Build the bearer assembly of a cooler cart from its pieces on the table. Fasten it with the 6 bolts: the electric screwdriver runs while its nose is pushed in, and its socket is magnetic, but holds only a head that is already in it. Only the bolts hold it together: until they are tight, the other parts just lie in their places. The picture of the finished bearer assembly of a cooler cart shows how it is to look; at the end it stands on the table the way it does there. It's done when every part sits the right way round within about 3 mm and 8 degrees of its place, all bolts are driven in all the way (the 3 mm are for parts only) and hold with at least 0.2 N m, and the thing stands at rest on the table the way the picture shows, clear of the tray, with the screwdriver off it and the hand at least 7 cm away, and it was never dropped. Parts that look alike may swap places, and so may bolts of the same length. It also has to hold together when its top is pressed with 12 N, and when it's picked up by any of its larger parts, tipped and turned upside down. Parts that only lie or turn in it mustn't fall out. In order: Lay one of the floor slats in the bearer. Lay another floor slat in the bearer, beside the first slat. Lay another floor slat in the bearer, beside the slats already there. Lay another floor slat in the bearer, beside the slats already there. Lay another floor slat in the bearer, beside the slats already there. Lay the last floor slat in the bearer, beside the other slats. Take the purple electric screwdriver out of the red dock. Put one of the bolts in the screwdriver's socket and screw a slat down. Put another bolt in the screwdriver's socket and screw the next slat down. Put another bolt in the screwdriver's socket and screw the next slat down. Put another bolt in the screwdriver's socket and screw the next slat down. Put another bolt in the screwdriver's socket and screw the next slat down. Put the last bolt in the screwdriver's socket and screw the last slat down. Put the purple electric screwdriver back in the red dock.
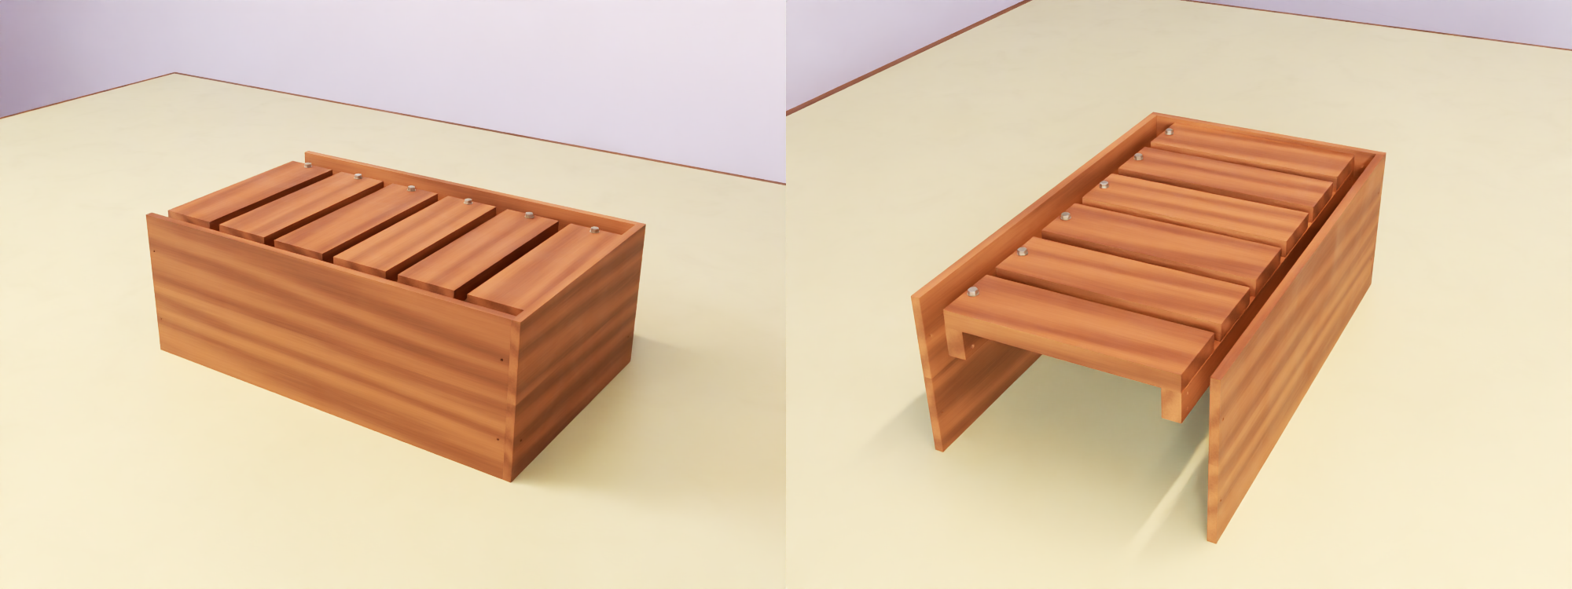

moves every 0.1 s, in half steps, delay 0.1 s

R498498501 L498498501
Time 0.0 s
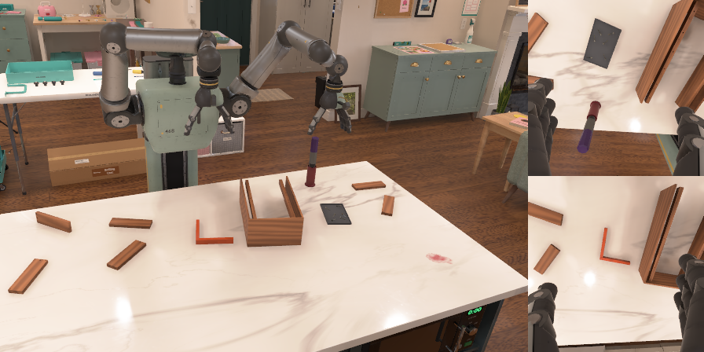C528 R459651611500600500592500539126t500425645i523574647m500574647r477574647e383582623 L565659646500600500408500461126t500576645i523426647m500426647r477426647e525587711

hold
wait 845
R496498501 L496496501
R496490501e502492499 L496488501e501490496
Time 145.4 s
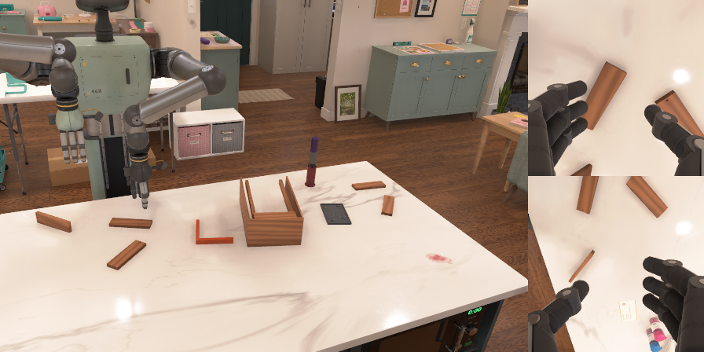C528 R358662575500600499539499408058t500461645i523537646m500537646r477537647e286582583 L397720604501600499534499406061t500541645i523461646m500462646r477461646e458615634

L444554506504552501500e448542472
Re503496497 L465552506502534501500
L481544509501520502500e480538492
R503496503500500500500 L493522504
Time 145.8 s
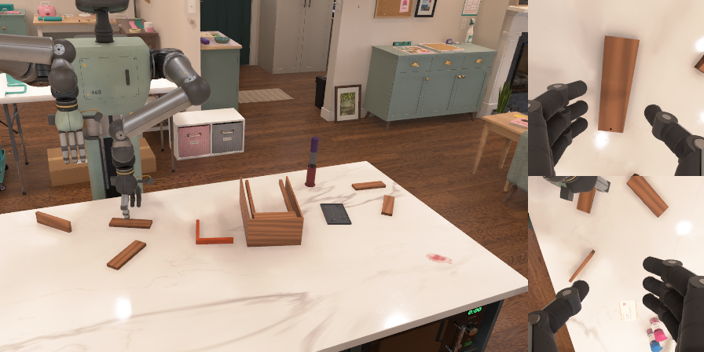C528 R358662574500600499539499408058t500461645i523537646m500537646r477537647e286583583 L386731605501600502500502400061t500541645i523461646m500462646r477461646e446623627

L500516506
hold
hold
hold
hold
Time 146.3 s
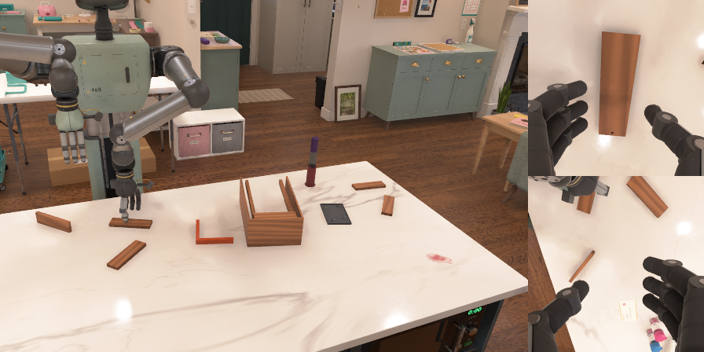C528 R358662575500600500539500408058t500461645i523537646m500537646r477537647e286582583 L386734606500600502499502400061t500541645i523461646m500462646r477461646e445625627

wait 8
Lt500498500i500502500m500502500r500502500
L501504502i500501500m500501500r500501500
L503514503t500494500i500503500m500503500r500503500
L503528505t500490499i500505500m500505500r500505500
L501536504t500488499i500506500m500506500r500506500
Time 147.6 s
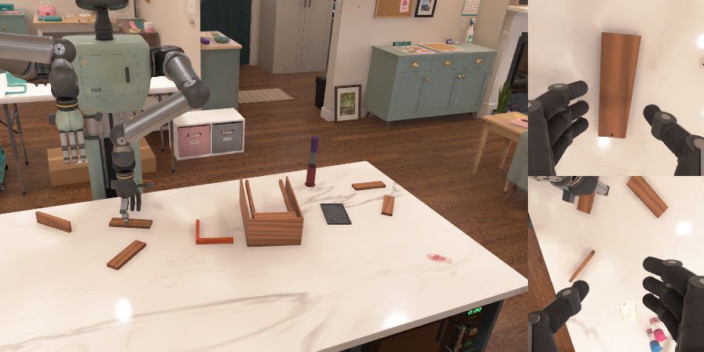C528 R358662575500600500539500408058t500461645i523537646m500537646r477537647e286582583 L386736606500600502499502400058t500539645i523462646m500463646r477462646e445626627

L501536504t500502500i500501500m500499500r500501500
L503526503i500498500m500498500r500498500
L501516502
L499506502
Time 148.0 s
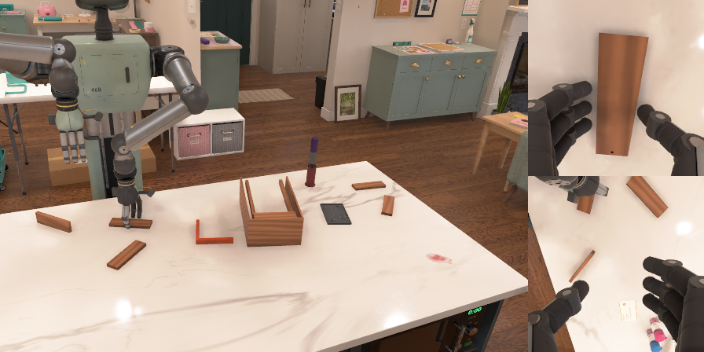C528 R358662575500600500539500408058t500461645i523537646m500537646r477537647e286582583 L386743606500600502499502400051t500534645i523465646m500465646r477466646e444631627

hold
hold
hold
Lt500497500i500503500m500503500r500503500
L501500504t500494500i500507500m500507500r500507500
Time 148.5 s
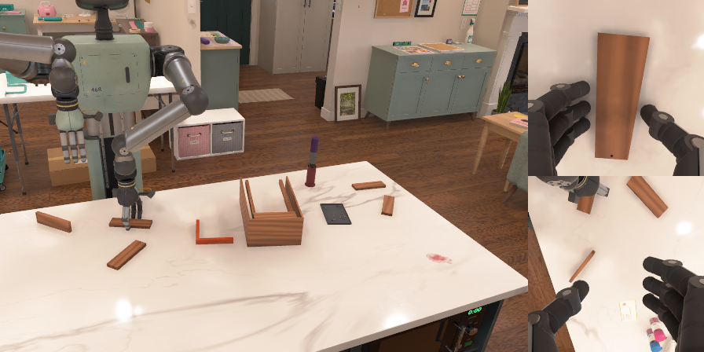C528 R358662575500600500539500408058t500461645i523537646m500537646r477537647e286582583 L386744606500600501499501400054t500536644i523464646m500465646r477464646e444632627

Lt500490500i500510500m500510500r500510500
Lt500493500i500507500m500506500r500507500
Lt500496500i500501500m500501500r500501500
Lt500494499i500501500m500501500r500501500
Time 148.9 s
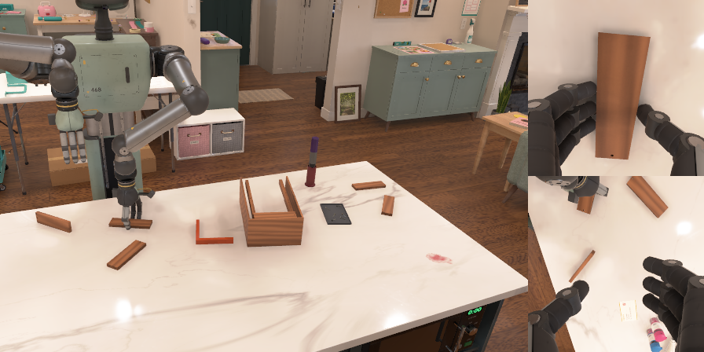C528 R358662575500600500539500408058t500461645i523537646m500537646r477537647e286582583 L386744606500600501499501400041t500531645i523472646m500472646r477472646e444632627

Lt500490498i500503499m500504499r500503499
hold
Lt500489498i500506499m500506499r500506499
Lm500506499
hold
Lm500506499
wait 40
L501498504
L501492504
L503482503500498500500
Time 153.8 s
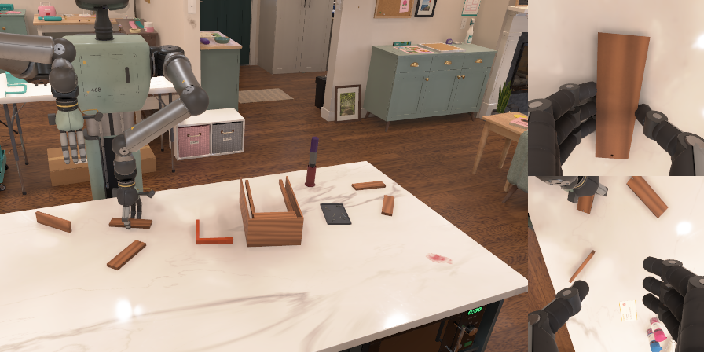C528 R358662575500600500539500408058t500461645i523537646m500537646r477537647e286582583 L386743606500600502499502400039t500529645i523473646m500473646r477472646e444632627

L508464502500492500500t500489497
L516446501498480499500
L533434502498464499500
L548426502496450499500
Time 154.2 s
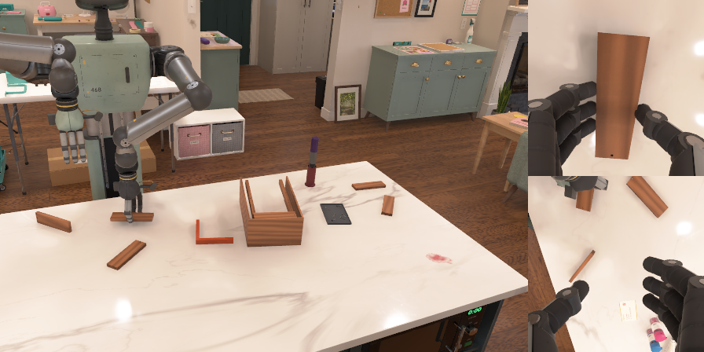C528 R358662575500600500539500408058t500461645i523537646m500537646r477537647e286582583 L389735606500600501510501400039t500529645i523473646m500472646r477472646e447628628

L564428503496438499500
L575434502496432501500e568460544
L583442502496432501500
L589450502496432501500
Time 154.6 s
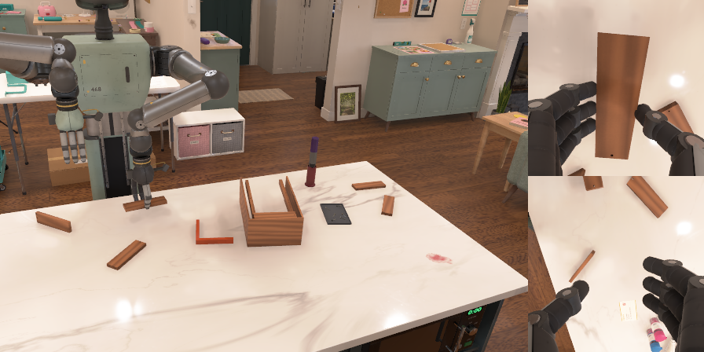C528 R358662575500600500539500408058t500461645i523537646m500537646r477537647e286581583 L403720606501600498554498416039t500529645i523472646m500472646r477472646e461619636

L592460500496434501500e560464558
L590464498495434503500e554460558
L592466499495432503500
L595470497495432503500
